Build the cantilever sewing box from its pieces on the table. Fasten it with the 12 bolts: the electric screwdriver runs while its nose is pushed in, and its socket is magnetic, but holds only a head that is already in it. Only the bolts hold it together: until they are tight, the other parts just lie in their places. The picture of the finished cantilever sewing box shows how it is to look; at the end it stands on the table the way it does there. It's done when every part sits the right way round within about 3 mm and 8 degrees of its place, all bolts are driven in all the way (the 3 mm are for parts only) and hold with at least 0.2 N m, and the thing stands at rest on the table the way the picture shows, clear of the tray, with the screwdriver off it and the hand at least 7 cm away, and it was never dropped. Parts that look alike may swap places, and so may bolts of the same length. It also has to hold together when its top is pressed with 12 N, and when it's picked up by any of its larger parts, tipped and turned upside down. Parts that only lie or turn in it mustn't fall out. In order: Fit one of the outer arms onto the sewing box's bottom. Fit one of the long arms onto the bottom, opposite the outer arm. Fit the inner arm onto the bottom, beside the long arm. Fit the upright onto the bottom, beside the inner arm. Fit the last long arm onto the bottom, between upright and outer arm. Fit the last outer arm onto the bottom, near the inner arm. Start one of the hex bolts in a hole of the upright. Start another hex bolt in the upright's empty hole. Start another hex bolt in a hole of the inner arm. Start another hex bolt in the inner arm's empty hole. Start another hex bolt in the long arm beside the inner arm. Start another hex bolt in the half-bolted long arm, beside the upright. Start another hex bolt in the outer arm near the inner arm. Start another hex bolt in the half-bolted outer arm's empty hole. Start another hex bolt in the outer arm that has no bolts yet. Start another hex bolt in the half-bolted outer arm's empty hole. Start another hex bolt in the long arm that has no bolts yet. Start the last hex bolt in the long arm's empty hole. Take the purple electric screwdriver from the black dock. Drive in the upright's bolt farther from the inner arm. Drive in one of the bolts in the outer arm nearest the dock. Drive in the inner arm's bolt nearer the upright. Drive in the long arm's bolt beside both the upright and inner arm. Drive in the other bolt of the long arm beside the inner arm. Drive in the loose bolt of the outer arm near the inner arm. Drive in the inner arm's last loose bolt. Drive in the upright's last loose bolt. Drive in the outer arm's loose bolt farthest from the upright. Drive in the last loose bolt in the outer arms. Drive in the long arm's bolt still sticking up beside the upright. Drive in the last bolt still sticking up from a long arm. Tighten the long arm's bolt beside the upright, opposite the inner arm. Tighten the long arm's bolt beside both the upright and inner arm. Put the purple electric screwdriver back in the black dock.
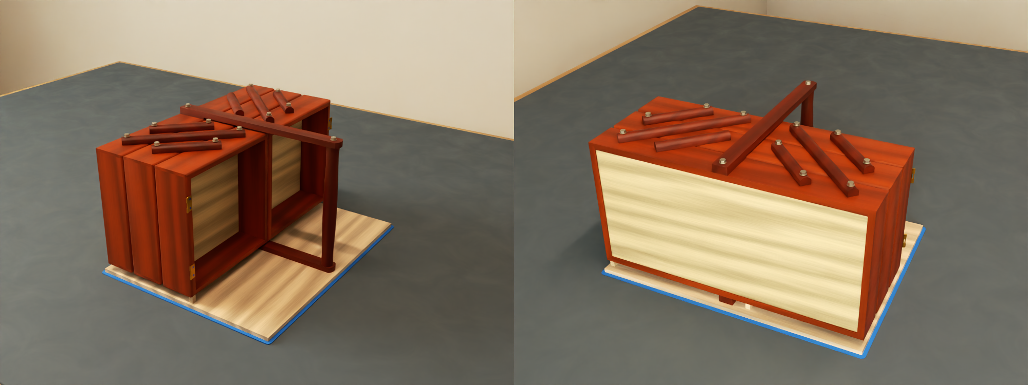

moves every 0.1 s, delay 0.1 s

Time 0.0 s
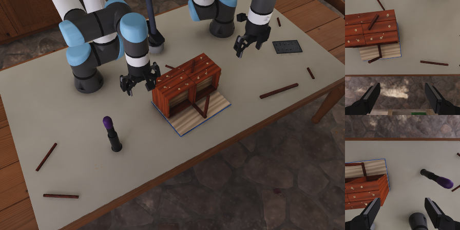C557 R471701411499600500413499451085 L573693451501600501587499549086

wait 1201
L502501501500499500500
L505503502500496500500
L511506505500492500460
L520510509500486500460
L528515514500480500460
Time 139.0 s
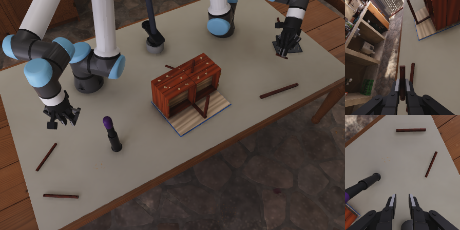C557 R396729390501600502401500510026 L622727486468563429462560570010

R460531488499509501500 L456473491481529496500
R460531488499509501500 L457474491481528496500
R461531489499509501500 L463477492483525496500
R462531489500509501500 L469482494487521497500
R466532490500509501500 L478487496491515499500
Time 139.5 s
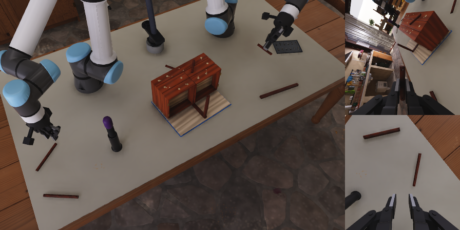C557 R374746384501600501404500528026 L600714482439544434501584555010

R471531492499507501500 L487492497494510500500
R478528494499505501500 L494496498497505500500
R486523495499503501500 L498499499499502500500
R492517497
R497510499500501501500 L500500500
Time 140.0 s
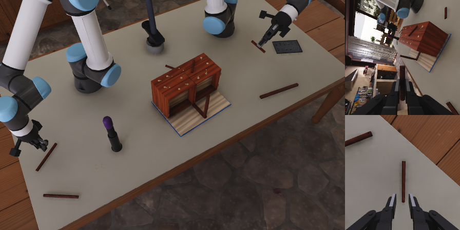C557 R362760381501600501407500537026 L595711481432540438508588547010

hold
hold
hold
R500501500
hold
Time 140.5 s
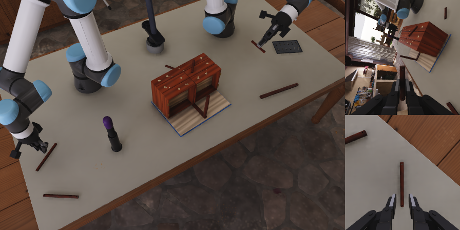C557 R362762381500600501408499538026 L595711481432540438508588548010

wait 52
R500501500 L499500500
R500503500 L496501500500502498500
R500506499 L491502499501505494500
R500512499 L484504497501508490500
R500516499 L477507496502512486500
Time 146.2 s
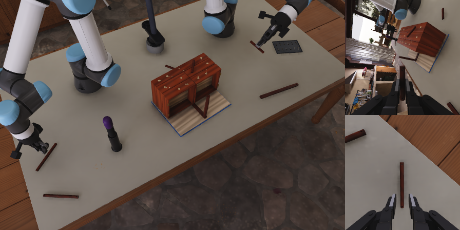C557 R362764380500600501408499538026 L592711481431544442515587547010

R500519499 L470508495503515482500
R500519499 L465509495503518479500
R500517499 L463509494503519477500
R500513500 L462509494503519476500
R500509500 L462509494502519476500
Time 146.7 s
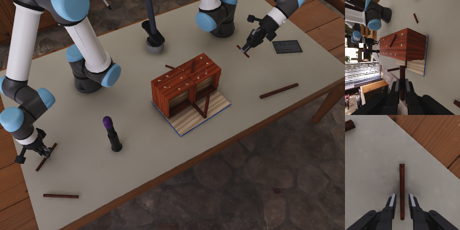C557 R362773380500600501408499538026 L575716478437571467559571539010

R500505500499500500500 L462510494502520476500
R500503499 L463510494503520477500
R500502500500500500485 L463509494503520477500
R500501500 L463509494502520476500
R500500500500500500474 L465509494502519477500
